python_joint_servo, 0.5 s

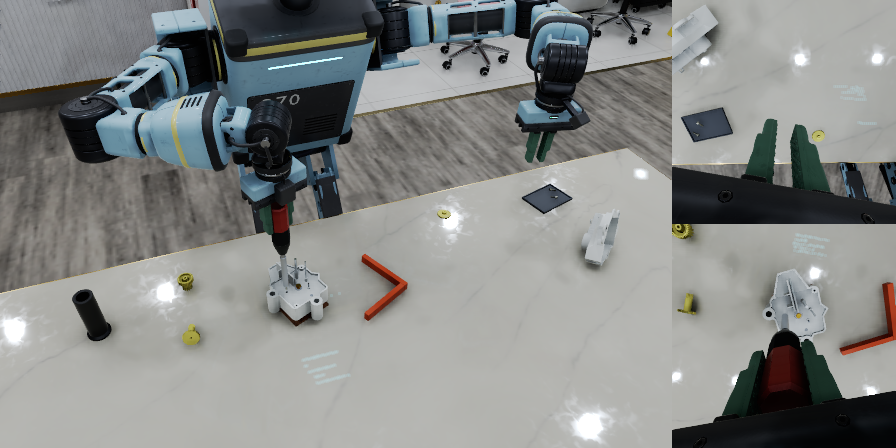R joints 119 38 -87 106 96 -95 49, 475 -160 245, -2 0 -100, -32 95 1, 33. L joints 139 68 -108 101 -80 93 18, 477 410 269, 0 0 -100, -24 -97 0, 15. Torso joints 429. Camera 1219 -309 910, -70 25 -67, 34 94 0
right.servo_j([2.076, 0.664, -1.523, 1.848, 1.676, -1.652, 0.860])
right.gripper.move(0.033)
left.servo_j([2.419, 1.181, -1.887, 1.763, -1.402, 1.619, 0.320])
left.gripper.move(0.015)
torso.move(0.429)

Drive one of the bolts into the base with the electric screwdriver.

right.servo_j([2.061, 0.665, -1.528, 1.849, 1.661, -1.641, 0.858])
right.gripper.move(0.020)
left.servo_j([2.418, 1.179, -1.887, 1.762, -1.402, 1.618, 0.319])
